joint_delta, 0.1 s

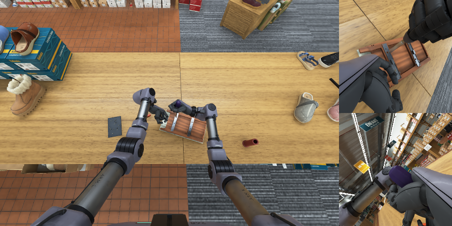R joints 18 0 70 99 -81 -8, 479 7 1001, -46 88 9, 88 45 14, 0, tips 35 64 103, 21 39 66, 5 38 66, -11 33 62, -26 31 60. L joints 36 -11 46 30 -103 0, 442 39 876, -87 -29 -39, -49 55 68, 3, tips 15 -33 109, 22 -60 110, 5 -43 74, -11 -40 66, -27 -37 60. Torso joints 558. Base. Head 0 69. Camera 216 0 1645, 36 0 -93, 0 -100 0

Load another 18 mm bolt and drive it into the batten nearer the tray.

R505500489495501492500t500502499i500506492m500509491r500508490l498509488 L501487496458492485499t500500500i500500500m500500500r500500500l500500499
